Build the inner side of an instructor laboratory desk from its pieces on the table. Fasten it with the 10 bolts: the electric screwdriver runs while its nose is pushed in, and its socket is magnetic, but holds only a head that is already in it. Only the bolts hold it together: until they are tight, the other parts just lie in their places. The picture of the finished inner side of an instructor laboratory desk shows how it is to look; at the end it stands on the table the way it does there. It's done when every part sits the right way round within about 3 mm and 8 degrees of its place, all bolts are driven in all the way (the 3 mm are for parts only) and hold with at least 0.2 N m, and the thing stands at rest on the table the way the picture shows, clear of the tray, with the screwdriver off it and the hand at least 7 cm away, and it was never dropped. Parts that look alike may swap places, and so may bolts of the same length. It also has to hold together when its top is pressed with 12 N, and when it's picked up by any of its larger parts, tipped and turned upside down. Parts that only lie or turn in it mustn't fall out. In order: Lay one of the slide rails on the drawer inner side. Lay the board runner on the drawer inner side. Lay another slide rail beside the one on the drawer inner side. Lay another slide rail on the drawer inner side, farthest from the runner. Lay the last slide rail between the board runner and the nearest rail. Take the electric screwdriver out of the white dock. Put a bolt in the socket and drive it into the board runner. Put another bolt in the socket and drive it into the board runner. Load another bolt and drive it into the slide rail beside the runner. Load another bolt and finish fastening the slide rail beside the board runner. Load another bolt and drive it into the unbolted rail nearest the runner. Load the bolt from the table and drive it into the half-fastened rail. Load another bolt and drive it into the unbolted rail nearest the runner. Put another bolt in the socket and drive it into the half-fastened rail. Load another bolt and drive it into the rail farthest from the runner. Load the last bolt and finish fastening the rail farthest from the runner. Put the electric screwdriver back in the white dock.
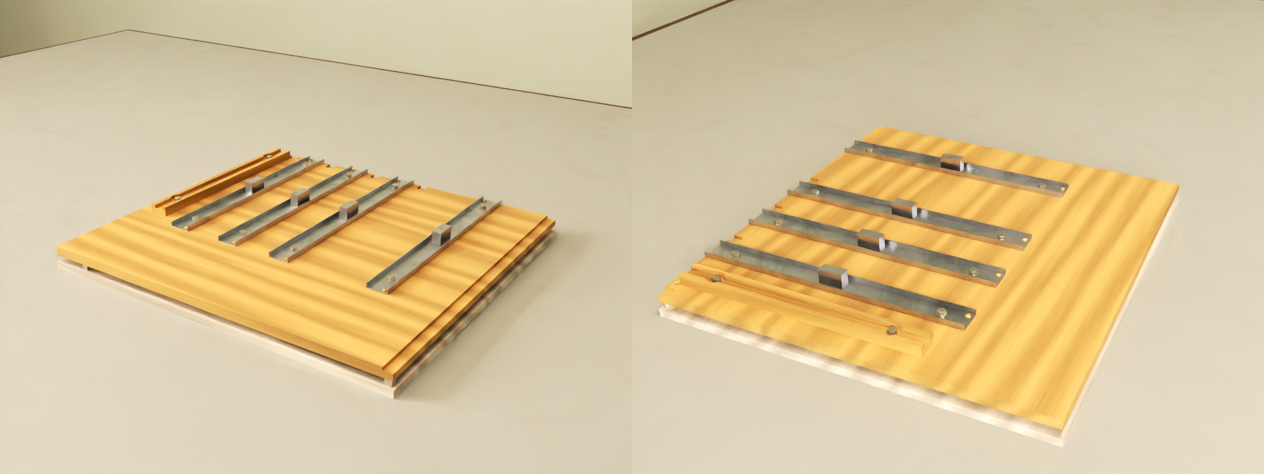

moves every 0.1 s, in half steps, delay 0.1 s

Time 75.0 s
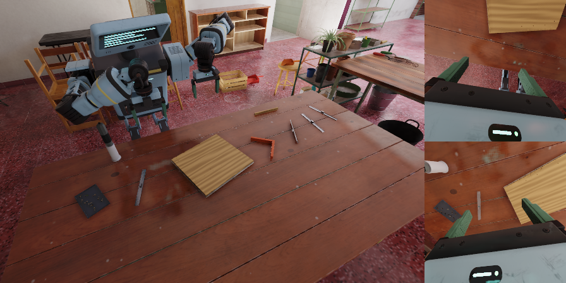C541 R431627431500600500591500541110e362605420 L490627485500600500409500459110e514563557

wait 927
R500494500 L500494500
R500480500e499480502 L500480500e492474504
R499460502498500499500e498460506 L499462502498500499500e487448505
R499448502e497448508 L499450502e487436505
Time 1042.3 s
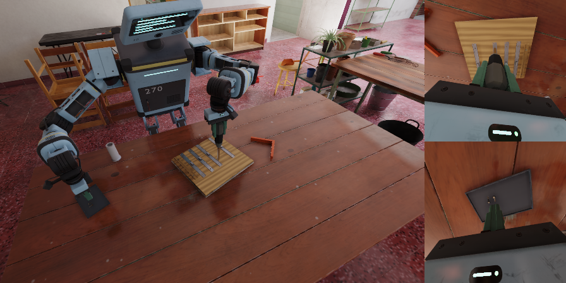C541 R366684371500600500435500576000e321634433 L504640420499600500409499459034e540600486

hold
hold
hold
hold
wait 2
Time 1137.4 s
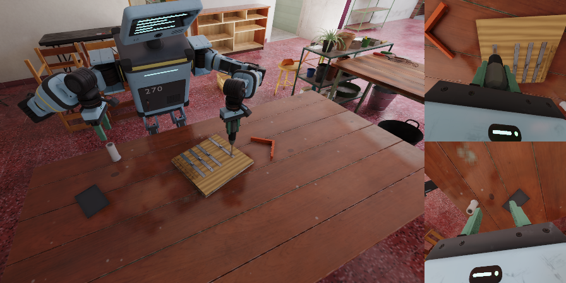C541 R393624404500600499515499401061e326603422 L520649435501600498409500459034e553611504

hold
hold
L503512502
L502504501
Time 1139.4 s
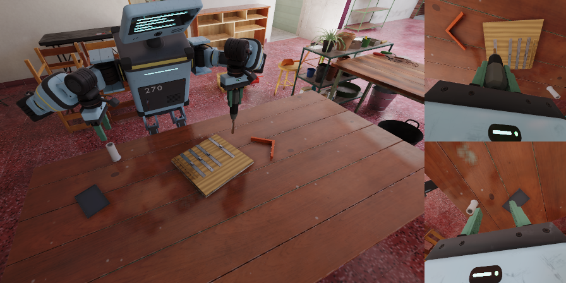C541 R394624404500600499515499401061e326602422 L521613435501600498409500459034e550592499

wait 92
B499498500
B498493500
L497496500 B496488500
B495484500
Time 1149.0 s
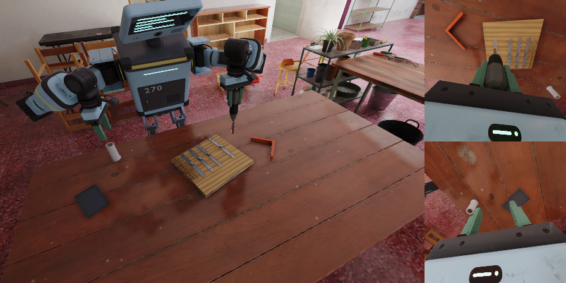C541 R393624404500600499515499401061e325602422 L520613435501600498409500459034e549592498

B494480500
B493476501
B491472501
B490469501
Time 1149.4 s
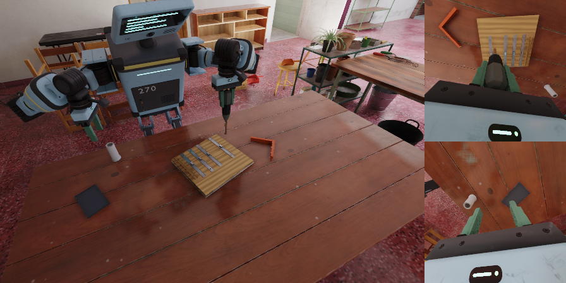C541 R384624403500600499515499401061e316602421 L511613434501600498409500459034e540592498

B489467500
B489465500
B489464501
B489464501
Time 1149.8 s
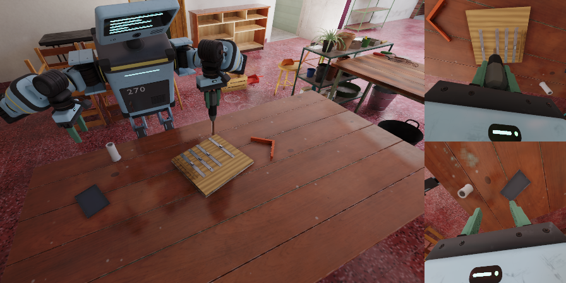C541 R369624401500600499515499401061e301602419 L496613433501600498409500459034e525592496

B488464501
B488464500
B489465500
B490467501
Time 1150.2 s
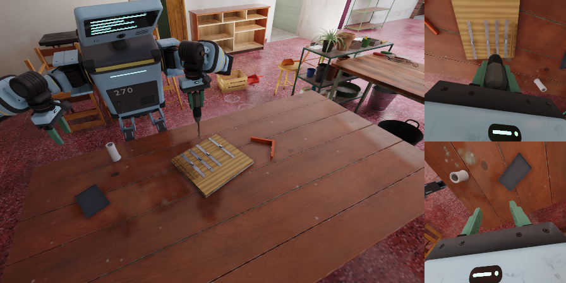C541 R352624399500600499515499401061e284602417 L479613431501600498409500458034e508592495

B491469501
B492473500
B492476500
B493480501
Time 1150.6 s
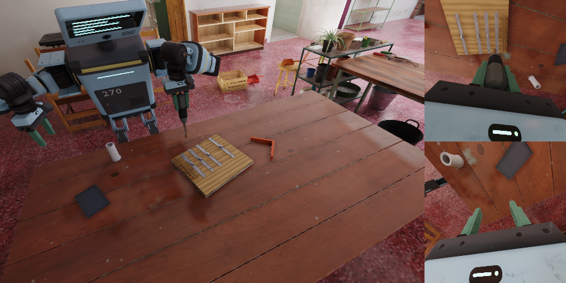C541 R338624397500600499516499401061e270602415 L465613429501600498409500458034e494592493

B495484501
B497488500
B498493500
hold
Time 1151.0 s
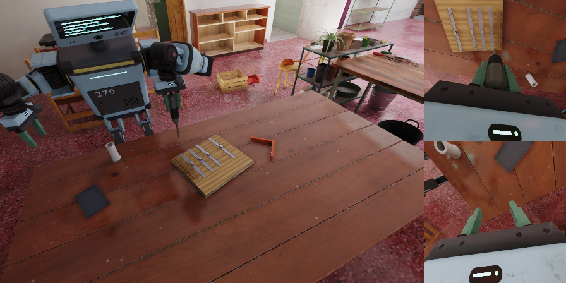C541 R330624396500600499516499401061e263602414 L457612429501600498409500458034e486592492

hold
hold
hold
hold
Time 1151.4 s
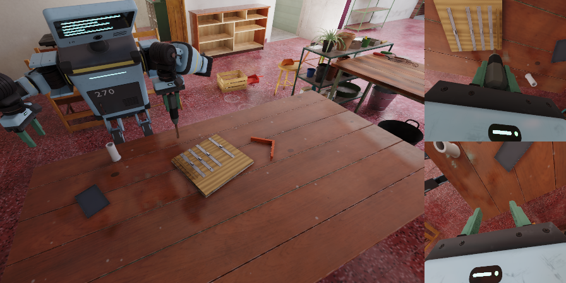C541 R330624396500600499516499401061e262602414 L457613429501600498409500458034e486592492

hold
hold
hold
hold
hold
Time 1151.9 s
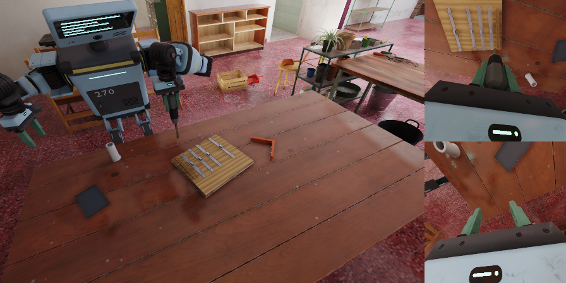C541 R330624396500600499516499401061e262602414 L457613429501600498409500458034e486592492

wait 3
L494498501
L481500503e498492499
L458502505e497480498
L434502507e492468494
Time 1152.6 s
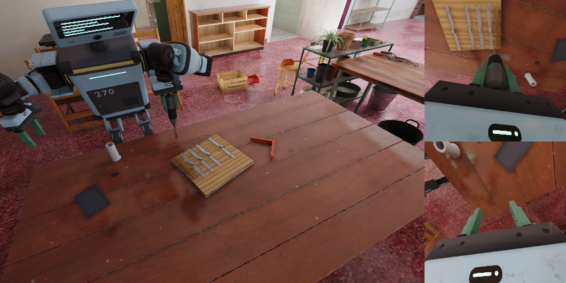C541 R330624396500600499516499401061e262602414 L454613429501600498409500458033e486592492

L415506509e484458489
Re499498502 L405502507e479446485
L399506508e472440480
Re502510497 L401508509e464452475
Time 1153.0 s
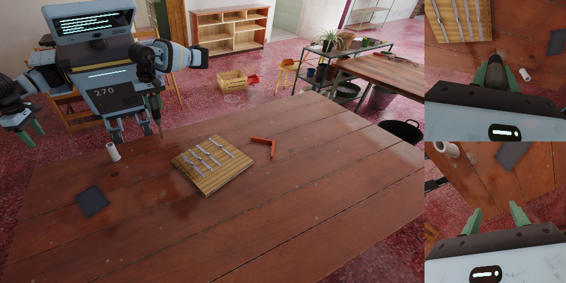C541 R330625396500600500516500401061e262601414 L435615431501600498409500458033e482583490

L401496509
L400510513e455488459
L397498511
L399508512
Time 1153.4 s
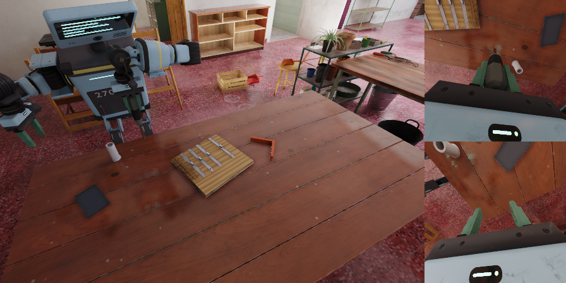C541 R330624396500600499516499401061e262602414 L413616433501600498409500458034e473575483

L399504512
L399504512
L402504512e433484460
L404504511
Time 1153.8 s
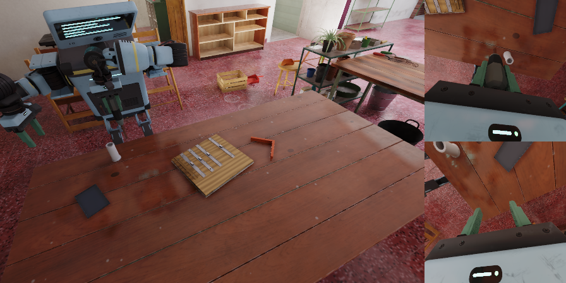C541 R330624396500600499516499401061e262602414 L391618436501600498409500458034e460573473

L410504510
L417508510
L434504507
L462512505
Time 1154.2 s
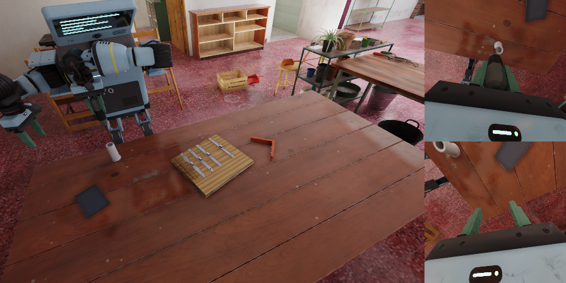C541 R330624396500600499516499401061e262601414 L371619438501600498409500458034e445571465

L489514502
L500508500
hold
hold
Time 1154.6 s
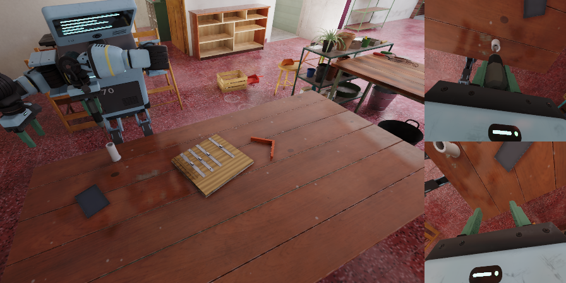C541 R330624396500600499516499401061e262601414 L369622438501600498409500458034e441572464

hold
hold
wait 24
L498510499
L495524497
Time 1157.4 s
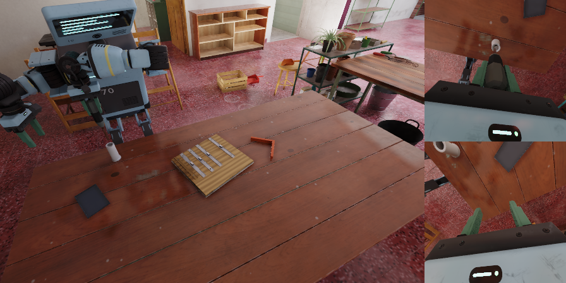C541 R330624396500600499516499401061e262601414 L368622438501600498409500458034e441572464

L496538495
L496548495
L498554499
L499558502
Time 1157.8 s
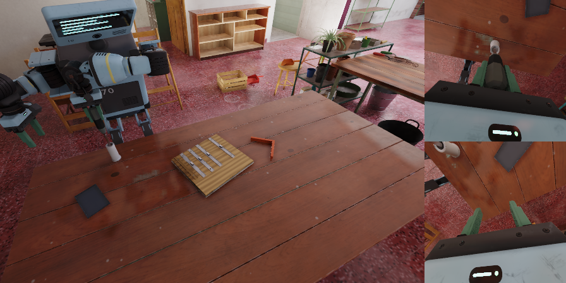C541 R330624396500600499516499401061e262601414 L368632437501600498409500458034e441577462

L500560500
L500558500
L500550500
L499542502
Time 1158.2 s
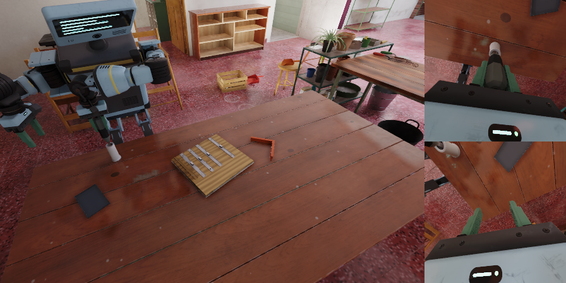C541 R330624396500600499516499401061e262601414 L368645437501600498409500458034e441584461

L500528500
L500518500
L500510500
L500508500
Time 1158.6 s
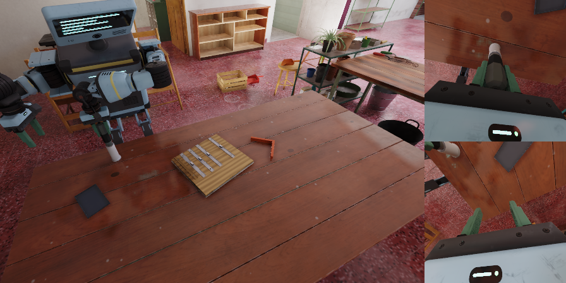C541 R330624396500600499516499401061e262601414 L368651437501600498409500458034e441589460

L500504500
hold
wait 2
Le504568498
hold
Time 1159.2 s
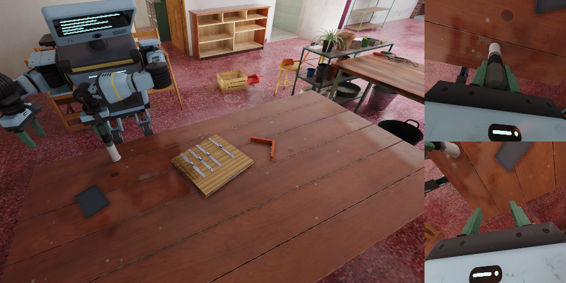C541 R330624396500600499516499401061e262601414 L367652438501600498409500458034e441589460

hold
hold
L501502498498500499522
hold
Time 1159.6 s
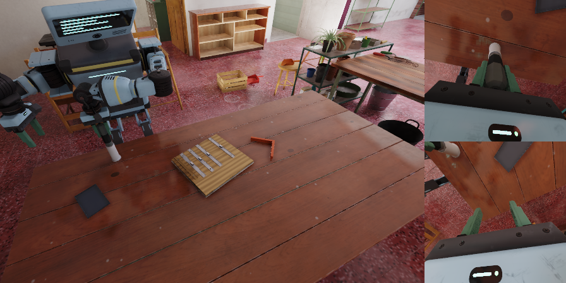C541 R330624396500600499516499401061e262601414 L367652438500600498409500458034e441598460

hold
hold
L499500502
hold
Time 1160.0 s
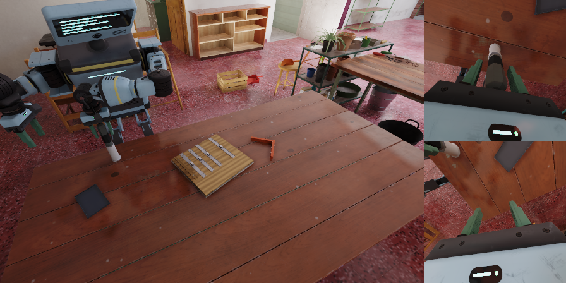C541 R330624396500600499516499401061e262601414 L368652437501600498409500458056e441598460

hold
hold
L500498500500500500505
L500488500
L500472500
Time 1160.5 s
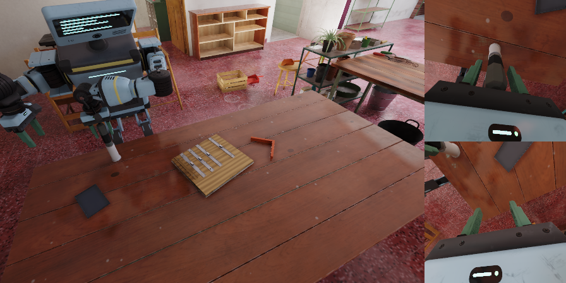C541 R330624396500600499516499401061e262601414 L368652438501600498409500458061e441598460

L500452500
L500438500500500500505
L499428502
L500426500500500500503
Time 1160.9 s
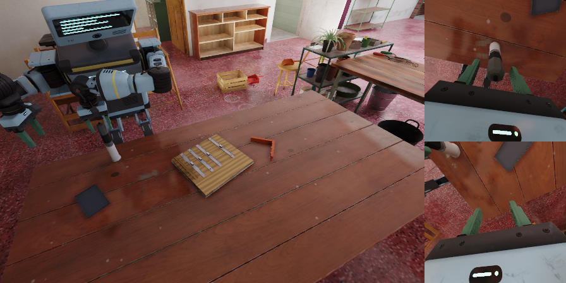C541 R330624396500600499516499401061e262601414 L368643438501600497409500458066e441593460

L500430500e495456504
L500436500
L498450499
L498468499
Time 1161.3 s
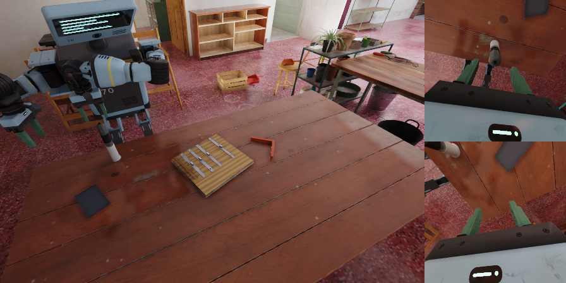C541 R330624396500600499516499401061e262601414 L368627438501600497409500458069e440584460

L498486499
L500496500502500501504
hold
L500500500500500500500
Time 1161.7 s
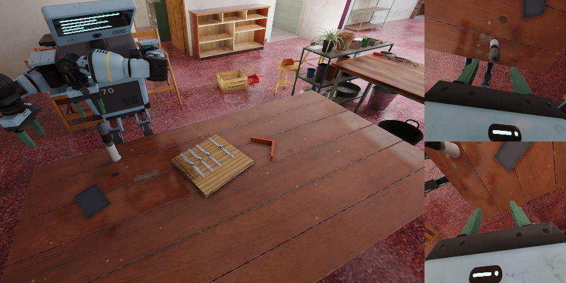C541 R330624396500600499516499401061e262601414 L367623438501600498409500458072e439582460

L500500500498500499497
hold
hold
hold
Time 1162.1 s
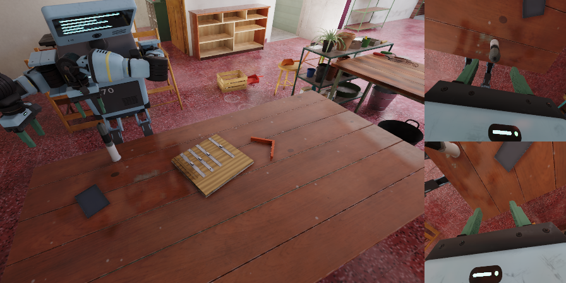C541 R330624396500600499516499401061e262601414 L367623438501600497409500458070e439582461

hold
hold
hold
hold
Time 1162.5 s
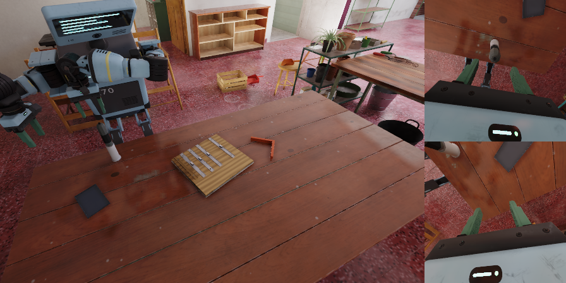C541 R330624396500600499516499401061e262601414 L367623438501600497409500458070e439582461

hold
hold
hold
hold
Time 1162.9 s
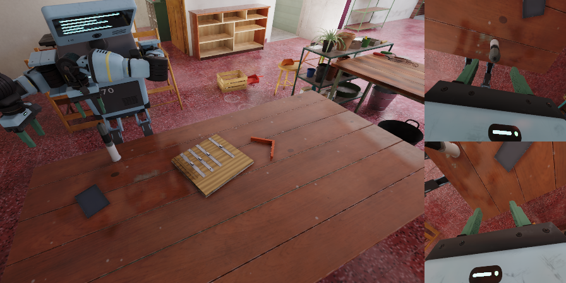C541 R330624396500600499516499401061e262601414 L367623438501600497409500458070e439582461

done
